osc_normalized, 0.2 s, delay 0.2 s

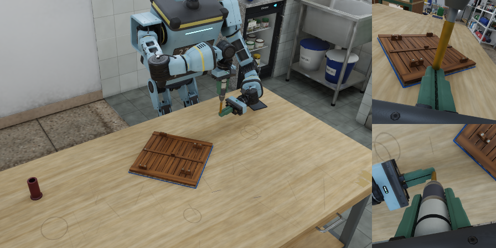R 447 -69 264, 2 -1 -100, 2 -100 1, 31. L 449 -61 128, 5 -99 -16, -100 -5 0, 1. Base. Camera 1628 -1096 1143, -67 47 -57, 56 83 3

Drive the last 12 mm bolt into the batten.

[0.000, 0.000, 0.000, 0.000, 0.000, 0.000, 0.97, -0.001, 0.003, -0.002, 0.008, 0.000, -0.003, 0.78, 0.000, 0.000, 0.000]
